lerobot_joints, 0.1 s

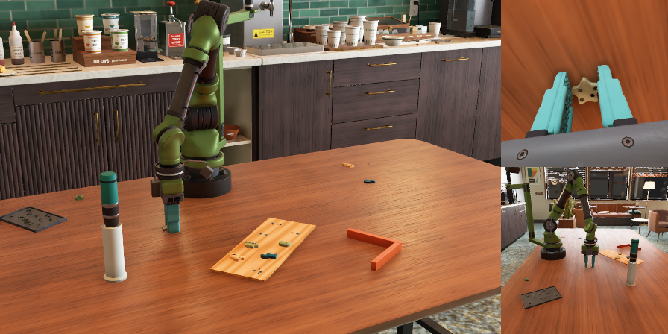R joints 48 25 -38 133 22 35 29, 43 -295 12, 0 0 -100, 53 -85 0, 29. Camera 664 -1599 605, -29 91 -30, 95 31 0
{"j1.pos": 47.6, "j2.pos": 25.3, "j3.pos": -37.6, "j4.pos": 133.2, "j5.pos": 22.3, "j6.pos": 34.6, "j7.pos": 28.9, "grip.pos": 31}

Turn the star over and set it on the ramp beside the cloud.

{"j1.pos": 46.7, "j2.pos": 24.7, "j3.pos": -38.4, "j4.pos": 133.1, "j5.pos": 21.2, "j6.pos": 35.3, "j7.pos": 29.7, "grip.pos": 27}
